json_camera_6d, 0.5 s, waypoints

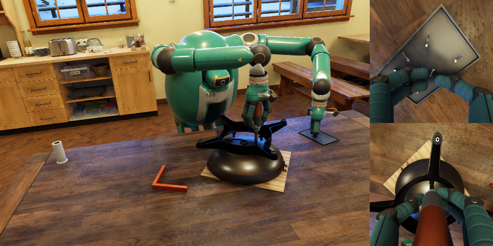R 252 3 927, 8 91 41, -88 26 -40, 18, tips 0 -19 146, 12 16 146, -12 17 146. L 602 57 1233, 7 91 41, -38 41 -83, 9, tips 0 14 129, 12 -13 130, -12 -12 130. Base. Camera 614, -8 -91 -41
{"right": {"position": [0.252, 0.003, 0.927], "rotation": [0.470, 0.327, -0.820, -0.878, 0.261, -0.400], "gripper": 0.018, "thumb": [0.000, -0.019, 0.146], "index": [0.012, 0.016, 0.146], "middle": [-0.012, 0.017, 0.146]}, "left": {"position": [0.602, 0.057, 1.233], "rotation": [0.921, 0.097, -0.379, -0.383, 0.409, -0.828], "gripper": 0.009, "thumb": [0.000, 0.014, 0.129], "index": [0.012, -0.013, 0.130], "middle": [-0.012, -0.012, 0.130]}, "base": [0.000, 0.000, 0.000]}

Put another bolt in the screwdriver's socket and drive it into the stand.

{"right": {"position": [0.252, 0.009, 0.929], "rotation": [0.470, 0.327, -0.820, -0.879, 0.258, -0.402], "gripper": 0.003, "thumb": [0.000, 0.001, 0.137], "index": [0.012, 0.004, 0.142], "middle": [-0.012, 0.000, 0.139]}, "left": {"position": [0.603, 0.066, 1.235], "rotation": [0.921, 0.096, -0.378, -0.383, 0.410, -0.828], "gripper": 0.009, "thumb": [0.000, 0.014, 0.129], "index": [0.012, -0.012, 0.130], "middle": [-0.012, -0.013, 0.130]}, "base": [0.000, 0.000, 0.000]}
